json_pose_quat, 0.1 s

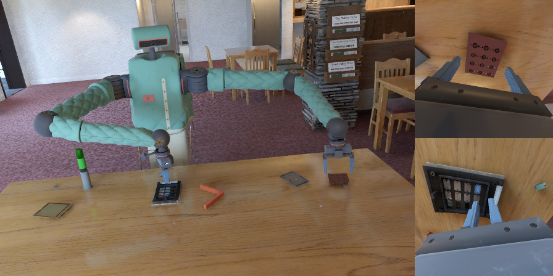R 616 49 55, 0 0 -100, -95 -32 0, 22. L 689 847 51, 11 5 -99, 30 95 8, 100. Base. Camera 2022 222 828, -92 2 -38, 6 100 -8
{"right": {"position": [0.616, 0.049, 0.055], "rotation": [0.002, -0.813, 0.583, 0.000], "gripper": 0.022}, "left": {"position": [0.689, 0.847, 0.051], "rotation": [0.050, 0.152, 0.987, 0.035], "gripper": 0.100}, "base": [0.000, 0.000, 0.000]}

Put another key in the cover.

{"right": {"position": [0.599, 0.046, 0.059], "rotation": [0.001, -0.892, 0.452, 0.000]}}
